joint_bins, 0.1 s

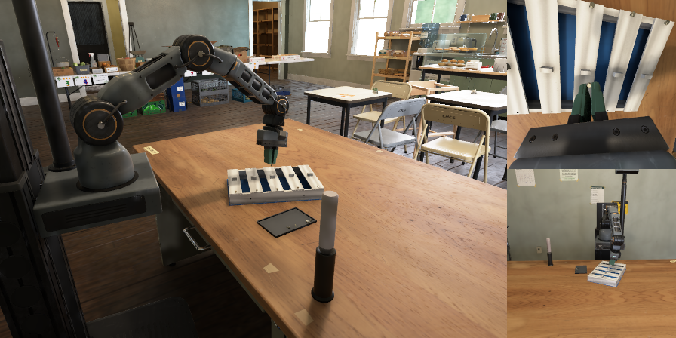R joints -9 55 74 -9 65 103, 577 59 100, -19 -17 -97, -98 -1 19, 6. Torso joints 510. Base. Camera 103 -921 514, 36 85 -38, 92 -39 -2

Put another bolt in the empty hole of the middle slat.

118 137 112 119 137 158 0 128 128 128 128
